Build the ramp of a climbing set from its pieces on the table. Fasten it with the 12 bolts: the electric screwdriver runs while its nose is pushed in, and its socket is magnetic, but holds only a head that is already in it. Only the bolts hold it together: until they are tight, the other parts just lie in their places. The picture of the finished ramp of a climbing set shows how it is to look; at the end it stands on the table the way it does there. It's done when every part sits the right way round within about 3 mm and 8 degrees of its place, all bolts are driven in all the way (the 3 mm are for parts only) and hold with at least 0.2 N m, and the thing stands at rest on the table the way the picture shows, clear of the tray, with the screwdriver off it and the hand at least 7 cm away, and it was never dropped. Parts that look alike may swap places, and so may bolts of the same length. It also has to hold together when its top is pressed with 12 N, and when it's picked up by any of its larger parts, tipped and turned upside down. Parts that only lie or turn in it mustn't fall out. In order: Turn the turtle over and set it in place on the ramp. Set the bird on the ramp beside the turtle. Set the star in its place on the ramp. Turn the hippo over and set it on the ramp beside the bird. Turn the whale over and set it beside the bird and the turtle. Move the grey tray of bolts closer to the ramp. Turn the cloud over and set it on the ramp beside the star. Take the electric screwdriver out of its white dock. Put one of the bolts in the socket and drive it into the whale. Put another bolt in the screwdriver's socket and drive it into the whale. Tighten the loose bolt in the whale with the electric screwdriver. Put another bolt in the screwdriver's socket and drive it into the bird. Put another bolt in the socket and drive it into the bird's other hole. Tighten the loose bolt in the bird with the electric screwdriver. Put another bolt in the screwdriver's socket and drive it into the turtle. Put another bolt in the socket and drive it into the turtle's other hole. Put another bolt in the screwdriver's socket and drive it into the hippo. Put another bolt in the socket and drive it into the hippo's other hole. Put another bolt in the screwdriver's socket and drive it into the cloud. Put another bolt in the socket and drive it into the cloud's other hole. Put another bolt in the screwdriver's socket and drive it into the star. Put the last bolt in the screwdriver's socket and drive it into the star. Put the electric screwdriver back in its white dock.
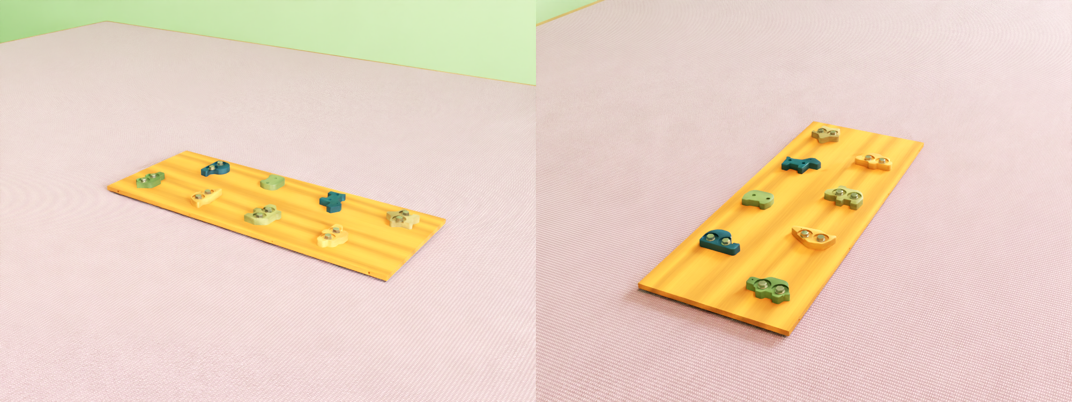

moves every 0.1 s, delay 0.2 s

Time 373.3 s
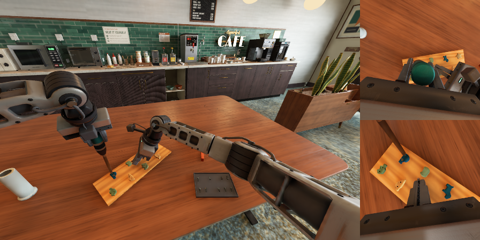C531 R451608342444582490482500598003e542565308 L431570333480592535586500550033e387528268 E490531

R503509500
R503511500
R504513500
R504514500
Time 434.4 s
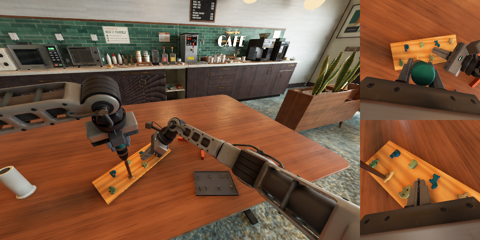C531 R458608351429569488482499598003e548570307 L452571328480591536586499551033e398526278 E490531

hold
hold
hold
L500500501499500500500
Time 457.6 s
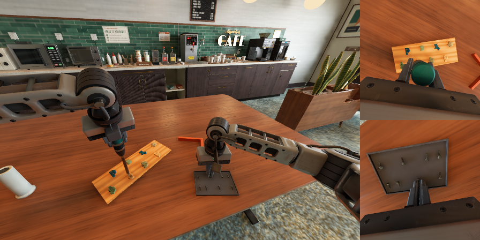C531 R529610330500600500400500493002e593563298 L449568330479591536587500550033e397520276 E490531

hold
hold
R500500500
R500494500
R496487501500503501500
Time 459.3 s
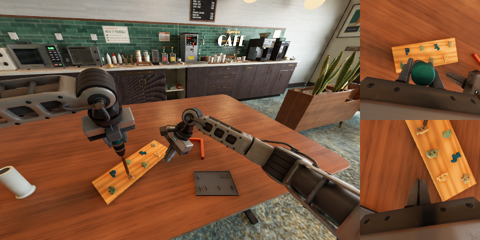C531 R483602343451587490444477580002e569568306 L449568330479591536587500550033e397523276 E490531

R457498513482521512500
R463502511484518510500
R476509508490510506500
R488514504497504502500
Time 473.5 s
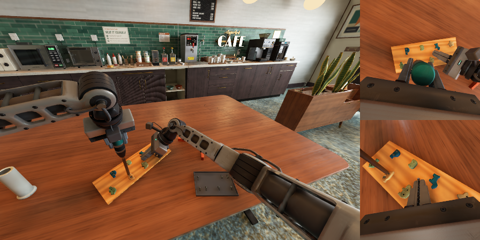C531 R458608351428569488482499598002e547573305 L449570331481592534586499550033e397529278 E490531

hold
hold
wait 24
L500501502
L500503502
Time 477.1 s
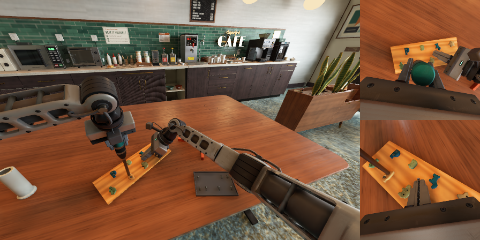C531 R458609351428569488482499598002e547573305 L449572331481592535586499550033e396530278 E490531

hold
L500506502
L500507501
hold
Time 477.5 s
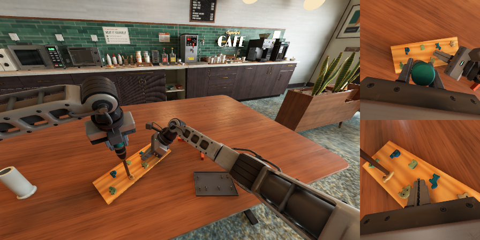C531 R458609351428569488482499598002e547573305 L449572331480592534586500551033e397530278 E490531

L499507502
L500507502
L500508502
hold
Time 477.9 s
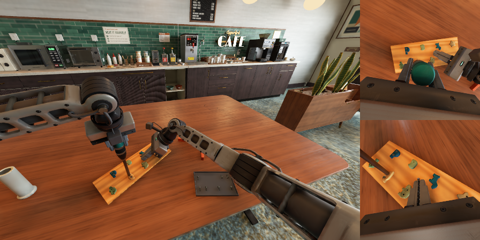C531 R458609351428569488483499598002e547573305 L449573331481592533586499551033e397530278 E490531

hold
L499510502
hold
hold
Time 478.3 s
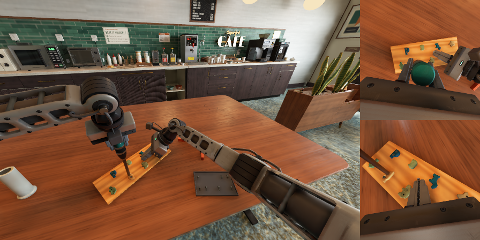C531 R458609351428569488483499598002e546573305 L449572332481592534586499550033e397530278 E490531

L499510502
hold
hold
hold
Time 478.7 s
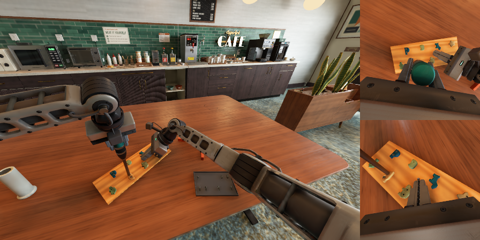C531 R458609351428569488483499598002e546573305 L449572332481592534586499550033e397530278 E490531

hold
hold
hold
hold
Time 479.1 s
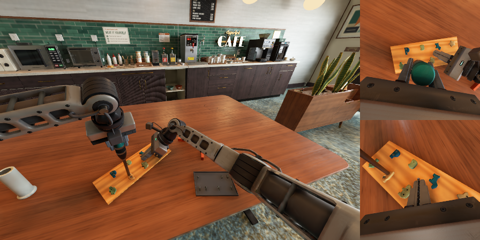C531 R458609351428569488483499598002e546573305 L449573332481592534586499550033e397530278 E490531

hold
hold
hold
hold
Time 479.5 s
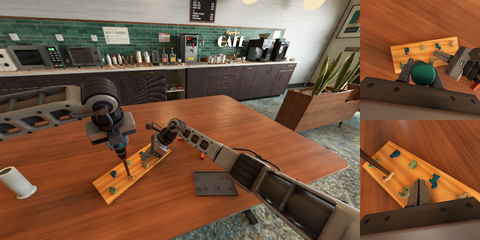C531 R458609351428569488483499598002e546573305 L449573332481592534586499550033e397530278 E490531

hold
hold
hold
hold
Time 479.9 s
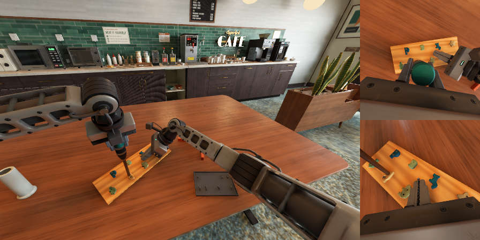C531 R458609351428569488483499598002e546573305 L449573332481592534586499550033e397530278 E490531

hold
hold
hold
Le500514501
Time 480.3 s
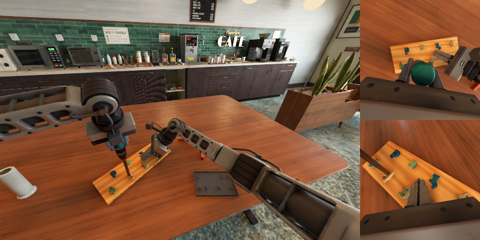C531 R458609351428569488483499598002e546573305 L449573331481592534586499550033e397530278 E490531

hold
hold
hold
hold
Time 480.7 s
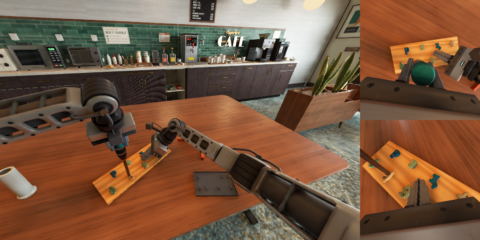C531 R458609351428569488483499598002e547573305 L449573331481592534586499550033e397533278 E490531

hold
hold
hold
hold
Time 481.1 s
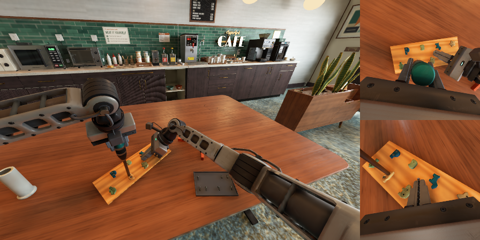C531 R458609351428569488483499598002e546573305 L449573331480592534586499551033e397533279 E490531

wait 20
L499506501
L499503501
L500498502
L500495502
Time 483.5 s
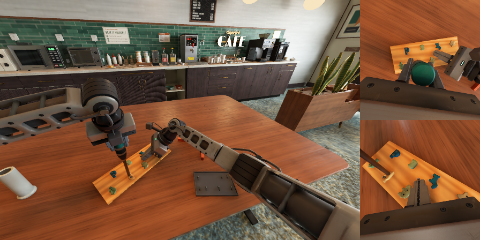C531 R458609351428569488483499598002e546573305 L449573331481592534586499550033e397533278 E490531

L500493501
L501490499
L504492498
L506497497
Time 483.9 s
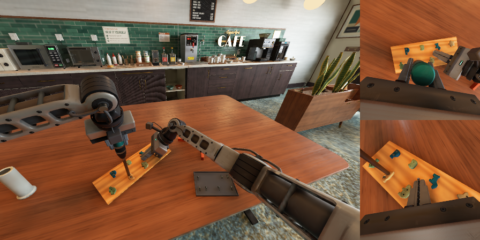C531 R458608351428569488482499598002e547573305 L449572331481592534587500550033e397532278 E490531

L506500496
L504502497
L502503500
hold
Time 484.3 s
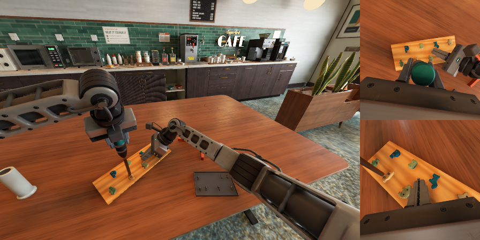C531 R458609351428569488482499598002e547573305 L451569330481592534586499550033e398531279 E490531

hold
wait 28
L499500501
L499502500
L499503501
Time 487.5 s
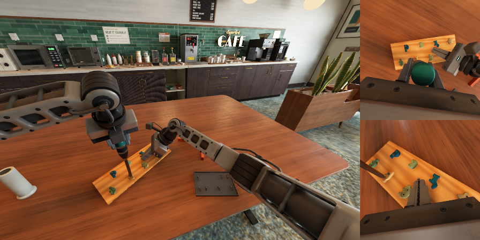C531 R458609351428569488482499598002e547573305 L452570329481592534586499550033e398531279 E490531

L500504501
L500505501
L500506501
L500506501
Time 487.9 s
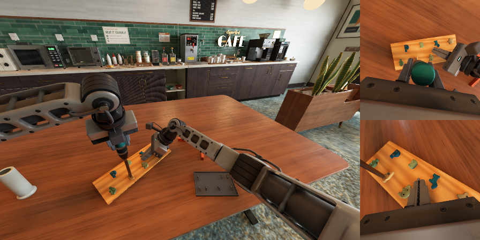C531 R458609351428569488482499598002e547573305 L451571329481592534586499550033e398532279 E490531

L500507501
L499506501
L499506501
L500506501
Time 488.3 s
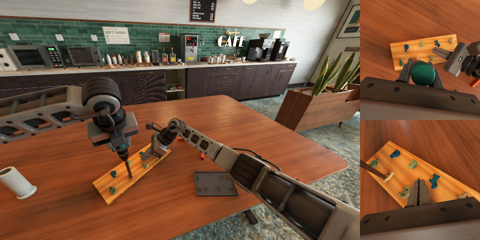C531 R458609351428569488482499598002e547573305 L451572329481592535586499550033e398532279 E490531

L500506501
hold
L499506501
L499507501
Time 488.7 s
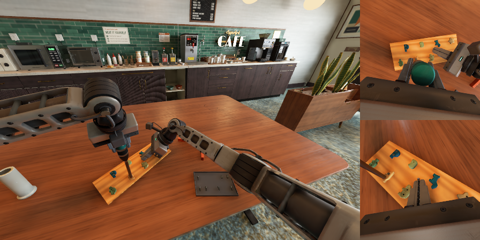C531 R458609351428569488482499598002e546573305 L451572329481592535586499550033e398533279 E490531

hold
L500507501
hold
hold
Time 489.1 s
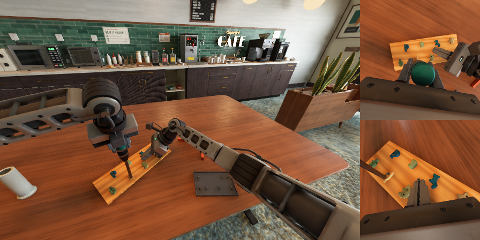C531 R458609351428569488482499598002e546573305 L451573329481592535586499550033e397533279 E490531

L499507501
L499508501
hold
L500508502
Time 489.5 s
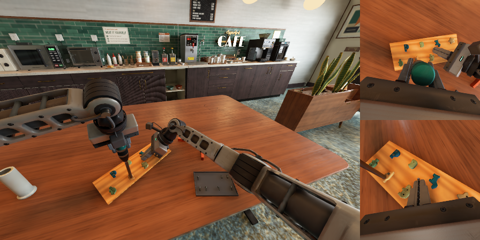C531 R458609351428569488483499598002e546573305 L451573329481592535586499550033e398533279 E490531

hold
hold
hold
hold
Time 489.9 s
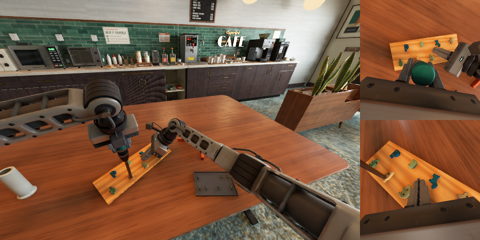C531 R458609351428569488483499598002e546573305 L451573329481592535586499550033e398533279 E490531

hold
hold
L499507501
hold
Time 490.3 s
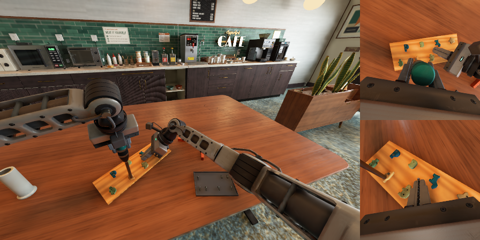C531 R458609351428569488483499598002e546573305 L451573329481592535586499550033e398533279 E490531

hold
hold
hold
hold
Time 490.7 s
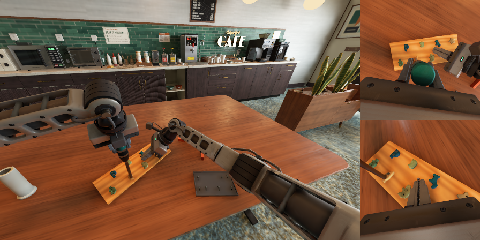C531 R458609351428569488483499598002e546573305 L451573329481592535586499551032e398533279 E490531

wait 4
L499504501
L499501501
L500497501
L500495502
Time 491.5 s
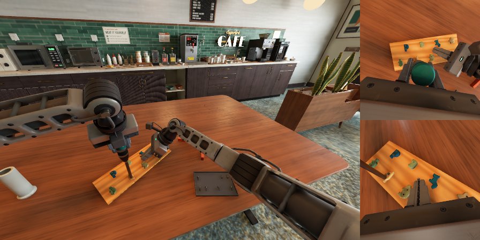C531 R458609351428569488483499598002e546573305 L451573329481592535586499550032e398533279 E490531

L499492501
R503513500 L499489501
R503508500 L500485501
R503502499 L502478502e503480500
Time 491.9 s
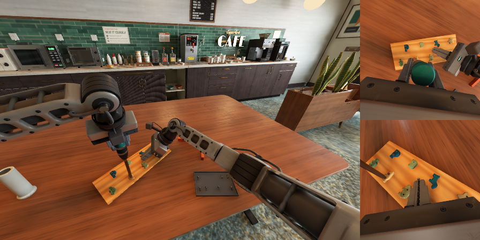C531 R458609351428569488482499598002e547573305 L451570329481592534587499550032e398532279 E490531

R503494499499499500500 L509470505e510466501
R502486499498497504500 L518464508500500501500e520464506
R503476496495493512500 L524463511e527465508
R507470490492488520500 L525465513501500501500e529468507
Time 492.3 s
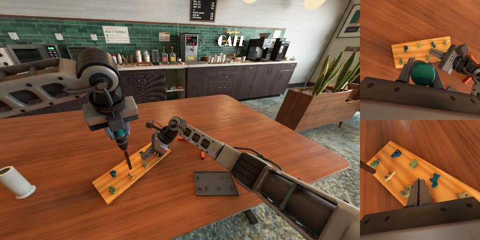C531 R459606350428568486482500598002e548572305 L454558330481592534586499550032e400522279 E490531

R516471483490485526500 L520473511
R524473478488484530500 L513482507e516485502
R524478477489486529500 L506490503501500500500
R516483477492489524500
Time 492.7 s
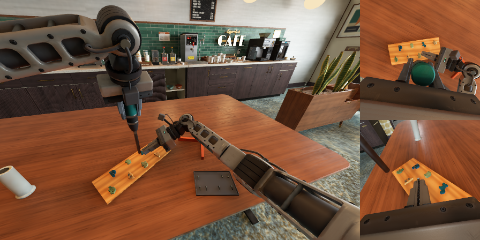C531 R464593345415540465463504593002e550574304 L464545335480592534586500550032e412509282 E490531

R504491481495493515500
R493498487497497506500
R492501493 L500500500
hold
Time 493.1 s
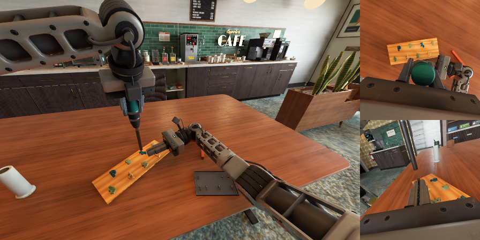C531 R469587336414509450450500587002e551580300 L464543336479591535586500550032e414507282 E490531

R499501500
hold
hold
hold
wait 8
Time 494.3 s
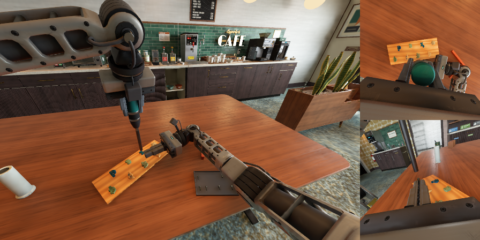C531 R467587335414509450450500586002e550581300 L464543336480591535586500550032e414507282 E490531

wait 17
R498498498
R496496497
R496495497
R496494497
R498493497
R499493499
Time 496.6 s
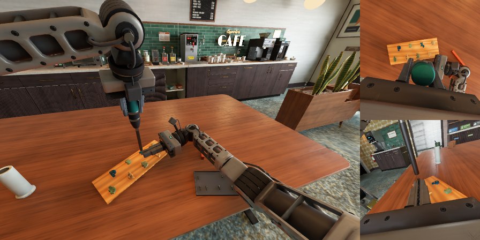C531 R466586334414509450450500587002e550581299 L464543336480591535586500550032e414507282 E490531

R500494500
R500493500
R500492500
R500492500
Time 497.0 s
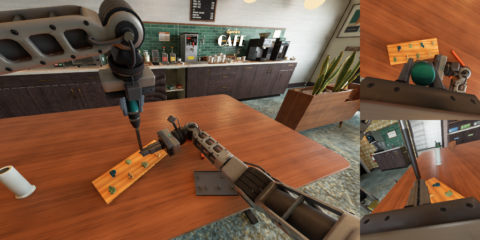C531 R465584333414509450450501586002e550581299 L464543336479591535586500550032e414507282 E490531

hold
hold
hold
R500497500
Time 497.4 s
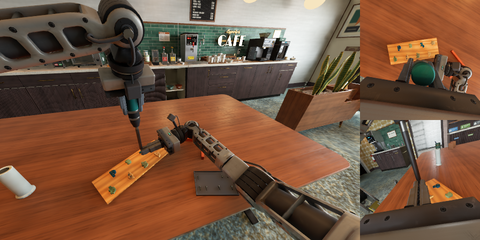C531 R465582333414509450450501587003e551581300 L464542335480592535586500550032e414506282 E490531

hold
hold
hold
hold
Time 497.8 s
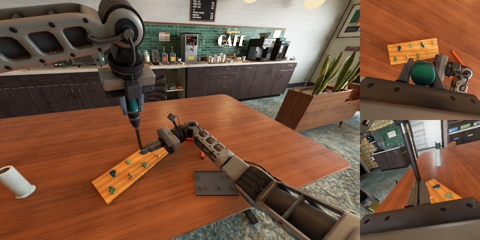C531 R465581333414509450450501587002e551581300 L465542335479591535586500550032e414506282 E490531

Re505495503
hold
hold
R500499500
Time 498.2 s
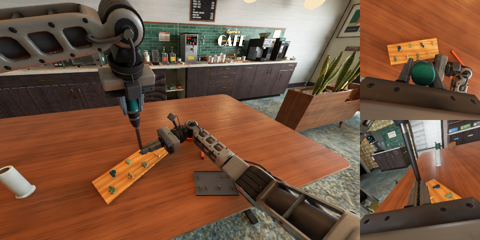C531 R465581333414509450450500587003e552580300 L465542335479591535586500550032e414506282 E490531

hold
R500498500
hold
hold
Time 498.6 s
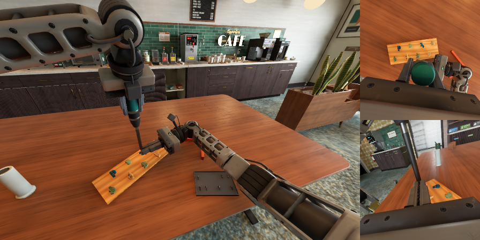C531 R465582333414509450450500587002e552580301 L465542336480591535586500550032e414507282 E490531

hold
hold
hold
hold
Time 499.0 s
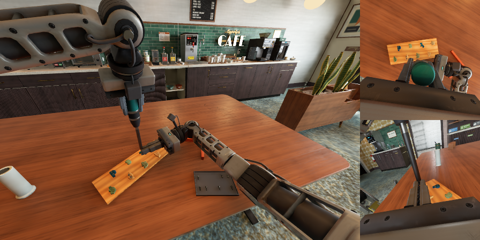C531 R465582333414509450450500587003e552580301 L465542336480591535586500551032e414507282 E490531

hold
hold
hold
hold
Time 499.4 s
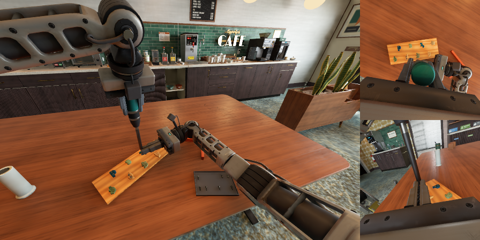C531 R465582333414509450450500587003e552580301 L465542336480591535586500551032e414507282 E490531

hold
hold
hold
hold
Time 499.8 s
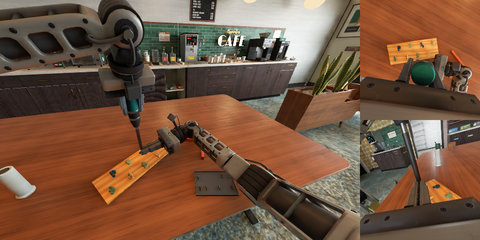C531 R465582333414509450450500587003e552580300 L465542336480591535586500551032e414507282 E490531

hold
hold
hold
hold
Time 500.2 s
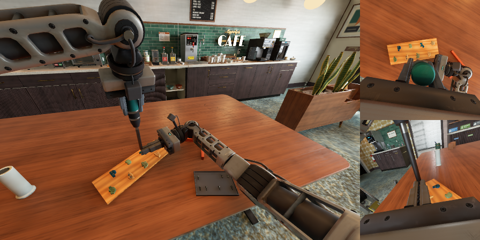C531 R465582333414509450450500587003e552580301 L465542335479591535586500551032e414507282 E490531

hold
hold
hold
hold
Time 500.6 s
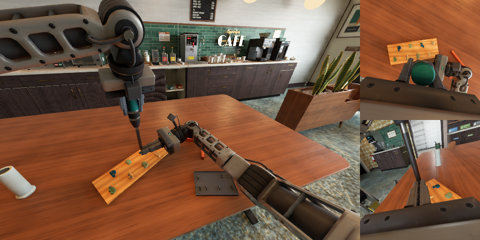C531 R465582333414509450450500587003e552580301 L465542336479591535586500551032e414507282 E490531

hold
hold
hold
hold
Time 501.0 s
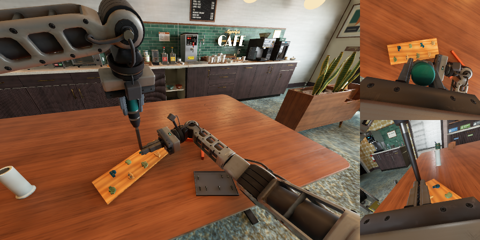C531 R465582334414509450450500587003e552580301 L465542336480591535586500550033e414507282 E490531

hold
hold
hold
hold
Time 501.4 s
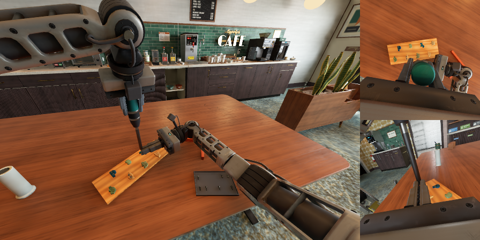C531 R465582333414509450450500587003e552580301 L465542336479591535586500551033e414507282 E490531

hold
hold
hold
hold
